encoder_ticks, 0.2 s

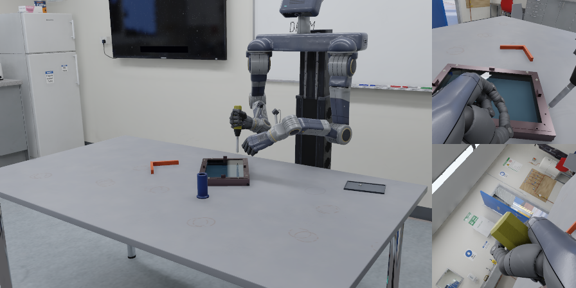R joints -33 -41 -3 110 49 61 43, 353 -163 237, 83 46 31, 43 -89 15, 0, tips 36 65 102, 20 35 71, 5 33 71, -9 29 68, -21 29 65. L joints -2 7 -17 95 50 -69 -8, 389 -75 90, -33 -58 -74, -81 57 -8, 0, tips 18 -40 106, 20 -50 107, 7 -44 69, -10 -41 62, -21 -40 56. Torso joints 586. Base. Camera 1998 937 602, -78 -58 -24, -59 81 -2
1673,1583,2011,3296,2604,2744,2540,0,36,65,102,20,35,71,5,33,71,-9,29,68,-21,29,65,2029,2128,1854,3125,2616,1266,1963,0,18,-40,106,20,-50,107,7,-44,69,-10,-41,62,-21,-40,56,586,0,0,2048

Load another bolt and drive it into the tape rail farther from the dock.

1671,1591,2007,3267,2594,2774,2562,0,34,72,98,22,45,55,5,46,57,-10,43,52,-23,40,45,2029,2127,1854,3125,2617,1267,1962,0,18,-42,105,20,-48,106,7,-44,69,-10,-41,62,-21,-40,56,586,0,0,2048
